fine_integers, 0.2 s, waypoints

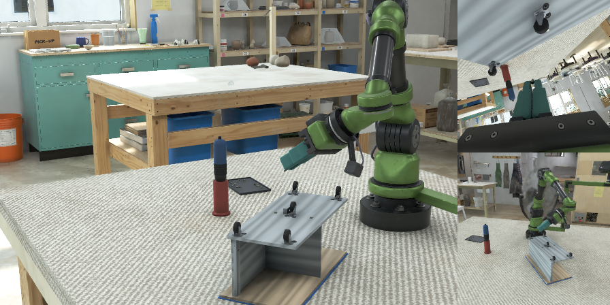R 369 86 218, 37 -72 -59, 93 33 17, 6. Camera 1087 1149 540, -46 -85 -23, -88 48 -2
36874,8632,21780,13680,17766,-4903,611

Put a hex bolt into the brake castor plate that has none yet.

38175,8756,22463,17074,18018,-3705,11
